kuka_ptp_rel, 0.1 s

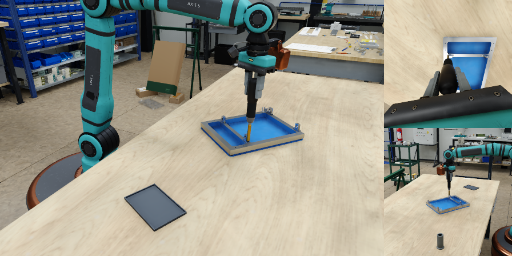R joints 4 6 93 -1 81 -59, 715 -44 206, 0 -1 -100, -83 56 0, 35. Base. Camera 826 -944 518, -30 85 -44, 94 33 0

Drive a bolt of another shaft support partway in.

PTP_REL {A1 -0.01, A2 -0.06, A3 -0.14, A4 0.00, A5 0.20, A6 0.01}
GRIP(0.0)
